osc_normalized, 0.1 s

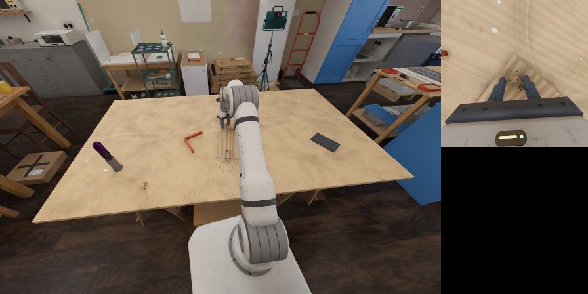R 740 -95 39, 0 0 -100, 41 -91 0, 40. Base. Head -14 48. Camera 0 130 675, 65 -17 -74, -25 -97 0

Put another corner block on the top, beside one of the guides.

[0.014, 0.003, -0.019, 0.000, 0.000, 0.000, 0.35, 0.000, 0.000, 0.000, 0.000, 0.000]
